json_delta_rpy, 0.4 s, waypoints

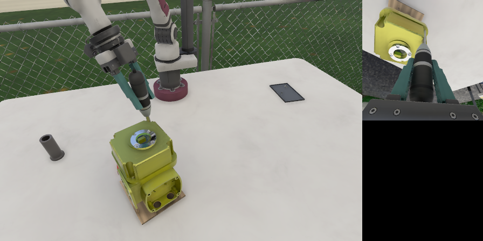R 436 -133 273, 25 33 -91, -67 73 9, 35. Camera 866 -125 561, -74 15 -65, 22 97 -4

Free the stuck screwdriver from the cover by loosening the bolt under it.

{"arm": {"position": {"x": -0.4, "y": 1.9, "z": -0.9}, "rotation": {"roll": -0.1, "pitch": 0.2, "yaw": 15.2}, "grip": 0.32}}
